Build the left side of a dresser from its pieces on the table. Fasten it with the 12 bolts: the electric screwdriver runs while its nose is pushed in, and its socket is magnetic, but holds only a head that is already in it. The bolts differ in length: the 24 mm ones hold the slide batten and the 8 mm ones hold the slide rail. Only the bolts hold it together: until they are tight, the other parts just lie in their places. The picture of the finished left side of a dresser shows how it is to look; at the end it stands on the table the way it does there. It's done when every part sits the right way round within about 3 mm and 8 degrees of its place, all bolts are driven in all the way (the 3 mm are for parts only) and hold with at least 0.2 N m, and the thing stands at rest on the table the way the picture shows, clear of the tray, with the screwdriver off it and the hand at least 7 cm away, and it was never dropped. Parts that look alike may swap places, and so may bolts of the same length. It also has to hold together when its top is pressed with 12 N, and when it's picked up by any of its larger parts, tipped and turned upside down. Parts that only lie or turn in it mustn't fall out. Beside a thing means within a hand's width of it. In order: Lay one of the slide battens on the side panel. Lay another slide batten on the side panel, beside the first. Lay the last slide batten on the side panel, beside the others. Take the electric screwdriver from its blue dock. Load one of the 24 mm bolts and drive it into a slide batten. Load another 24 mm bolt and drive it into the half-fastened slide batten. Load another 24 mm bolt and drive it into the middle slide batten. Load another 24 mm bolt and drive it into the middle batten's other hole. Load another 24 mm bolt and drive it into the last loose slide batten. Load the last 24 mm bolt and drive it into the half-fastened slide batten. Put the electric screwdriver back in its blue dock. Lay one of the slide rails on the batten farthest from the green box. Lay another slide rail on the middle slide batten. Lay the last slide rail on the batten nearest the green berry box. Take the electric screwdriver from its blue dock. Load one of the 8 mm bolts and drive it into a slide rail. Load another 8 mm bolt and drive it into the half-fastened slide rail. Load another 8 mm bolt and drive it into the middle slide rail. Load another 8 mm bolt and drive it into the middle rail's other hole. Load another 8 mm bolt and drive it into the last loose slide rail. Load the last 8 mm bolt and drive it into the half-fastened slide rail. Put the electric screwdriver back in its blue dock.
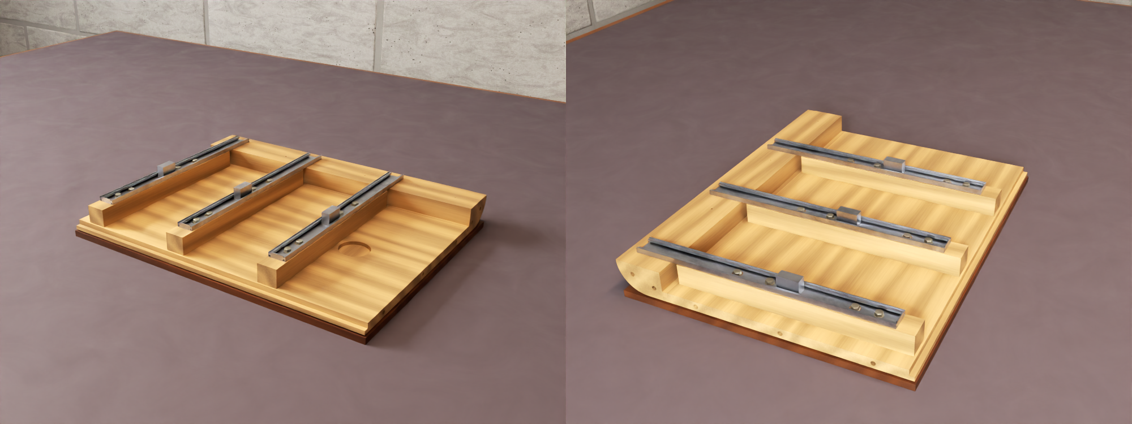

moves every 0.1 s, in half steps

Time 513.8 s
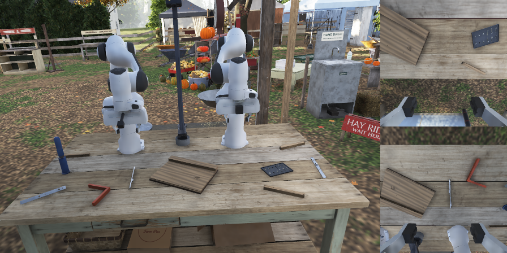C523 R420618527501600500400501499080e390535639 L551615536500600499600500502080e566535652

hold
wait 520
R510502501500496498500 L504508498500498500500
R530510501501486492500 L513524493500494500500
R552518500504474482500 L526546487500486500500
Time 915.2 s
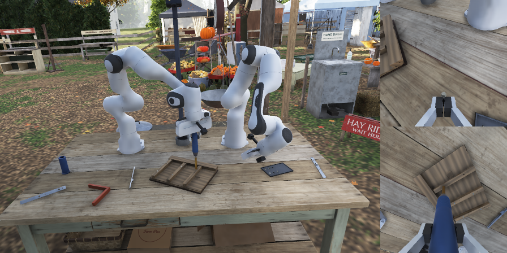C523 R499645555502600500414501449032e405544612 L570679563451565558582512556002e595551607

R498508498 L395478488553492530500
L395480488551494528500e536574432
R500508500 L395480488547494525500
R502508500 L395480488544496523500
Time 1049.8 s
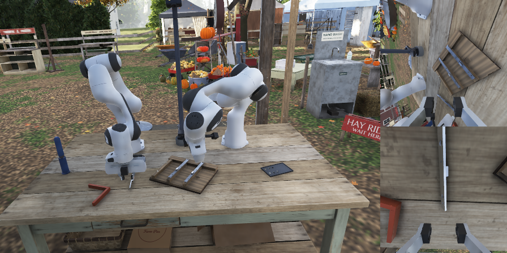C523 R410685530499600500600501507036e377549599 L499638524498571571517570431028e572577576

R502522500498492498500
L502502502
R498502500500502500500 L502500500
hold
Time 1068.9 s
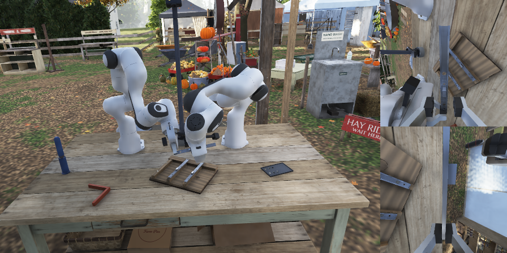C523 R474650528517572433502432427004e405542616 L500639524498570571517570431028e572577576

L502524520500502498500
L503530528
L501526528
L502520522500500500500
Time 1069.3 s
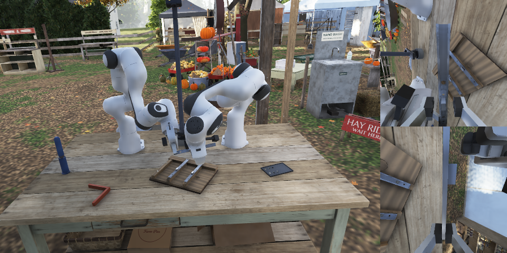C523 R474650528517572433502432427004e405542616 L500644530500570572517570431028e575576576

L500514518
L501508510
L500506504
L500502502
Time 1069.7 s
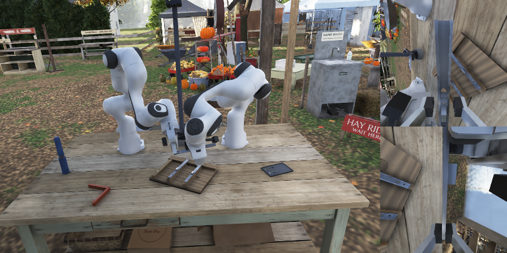C523 R474650528517572433502432427004e405542616 L500646532500570572517570431028e577575577

L500502502
hold
hold
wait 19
L500500500500500500481
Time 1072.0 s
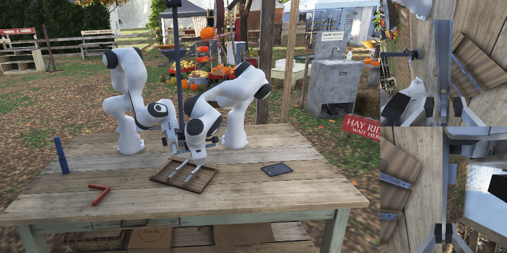C523 R474650528517572433502432427004e405542616 L500647532500570572517570431028e577575577

hold
hold
hold
hold
L500500500500500500493
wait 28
R500500500498500500518
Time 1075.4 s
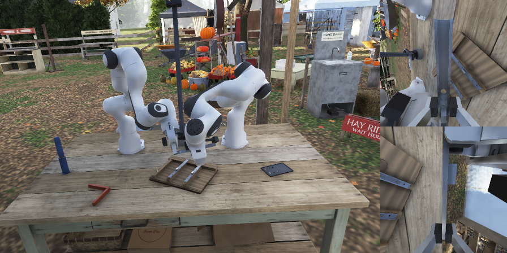C523 R474650528517572433502432427004e405542616 L500647532500570572517570431015e577575577

hold
hold
hold
hold
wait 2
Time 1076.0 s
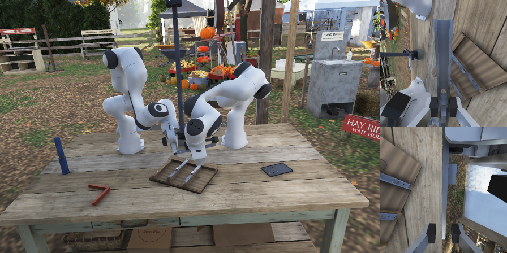C523 R474650528517572432501431428022e405542616 L500647532500570572517570431015e577575577

R497490508
R496478522
R492458539
R486442555502500500500
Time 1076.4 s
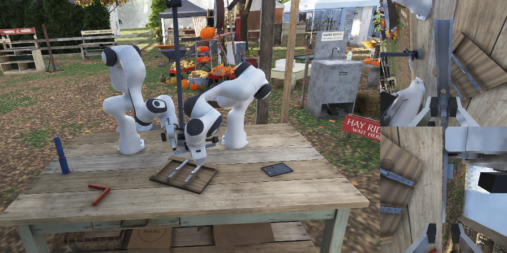C523 R473644534517571432501431428022e402540621 L500647532500570572517571431015e577575577

R465436542504502500500
R438444515506502501500
R416462480508504501500
R410478456510506499500
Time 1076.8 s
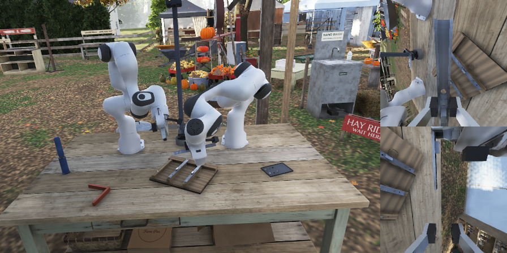C523 R460634536516575435501435424022e393536635 L500647532500570571517570431015e577575577

R408494441512508497500 L496494496
R409498435514510498534 L491488491
R411502436514512500500 L473500507493494493500
R413500436514514500500 L454522535483486486500
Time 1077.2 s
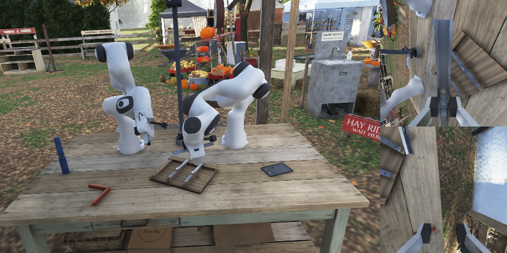C523 R441634522513581443494443418043e390536633 L496647533500572569522568430015e575575577

R411498436516518500500 L441542560472478481500
R408496437518518502500 L438552567462470478500e493442542
R408496443518518502500 L438554567458462477500
R403498449518520504500 L440552566456458479500
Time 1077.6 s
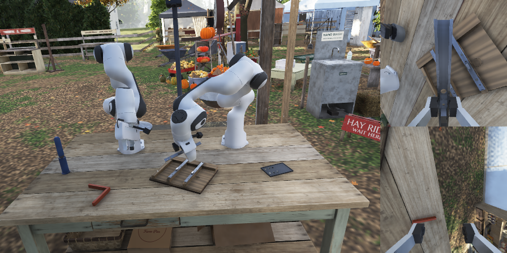C523 R421633509506588453484455412056e389536629 L483657547501587549550542424015e572564584

R400500459518522504500 L442550564456456481500
R395500468518524504500 L442550564453454485500
R393498482516524504500 L440552566455454489500
R390500496516522504500 L440552568457456493500
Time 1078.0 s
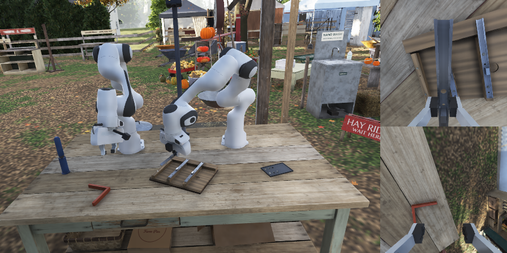C523 R399633504497594465470466411056e388537626 L470669560501598519577512438015e561554595

R392500510516522502500 L444554564462462496500
R393500520514524502500 L447552558468470498500
R398500533512524499500 L463548542480480500500
R400500545512522497500 L479540524490490501500
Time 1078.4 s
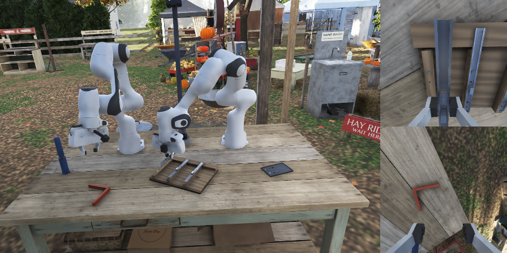C523 R377634509493597476456475414056e384537628 L461679571501600501588499453015e547553599

R405500554511522495500 L495526507
R411498560509522495500 L498510504
R416500567509522495500e467498547
R418500569509520493500
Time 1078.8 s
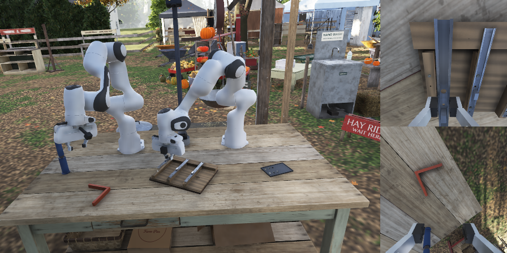C523 R360633520493598482443482420056e378536637 L461681572500600500589500454015e545555598

R419500573507520491500
R423498578507520491500
R425498578507520493500 L500500500
R425500578507520493500
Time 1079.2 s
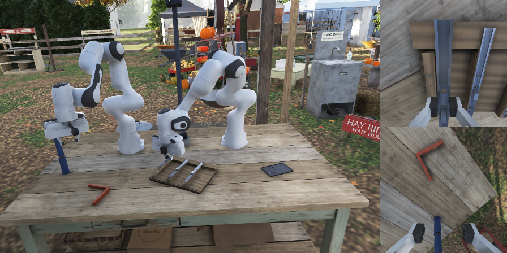C523 R343633537498599487431489428056e373536649 L461681571500600500589500454015e545555598

R427500578509518493500
R427500580509518495500
R427500578508518497500
R425498578508516497500
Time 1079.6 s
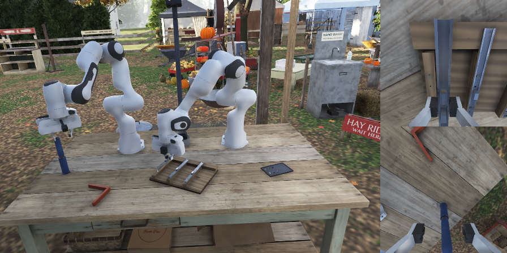C523 R325633555501600493421497439056e372538659 L461681571500600500589500454015e545555598

R425498578508514499500
R423500580508514501500
R429504576508512501500
R436506569506510501500
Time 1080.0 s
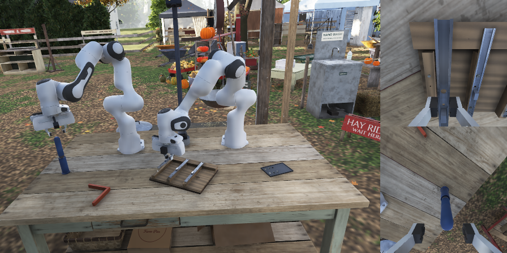C523 R309634572501600498415500447056e373539665 L461681571500600500589500454015e545555598

R452510553506506501500
R468514535504504502500
R484512516502502502500
R495506506
